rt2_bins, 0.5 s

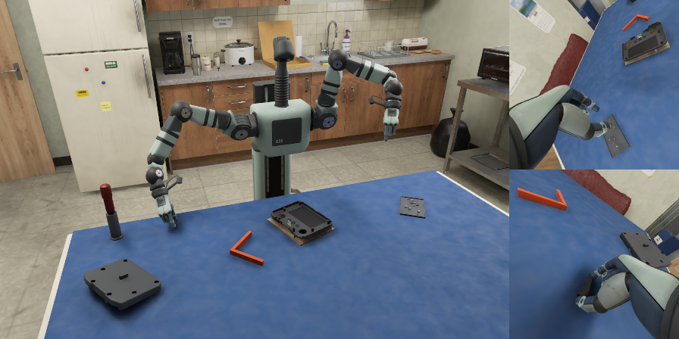R 384 -560 782, 4 30 -95, 99 -14 0, 25, tips 12 12 104, 12 62 105, 5 37 53, -8 36 47. L 411 330 1038, -1 0 -100, -87 49 1, 13, tips 13 -21 104, 13 -58 105, 6 -37 62, -8 -34 55. Base. Camera 1662 -554 1615, -87 22 -44, 26 96 -3

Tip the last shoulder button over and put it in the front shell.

0 127 126 128 201 119 121 224 128 128 128 128 128 128 128 128 128 128 128 128 128 128 128 128 128 128 212 128 128 128 128 128 128 128 128 128 128 128 128 128 128 128
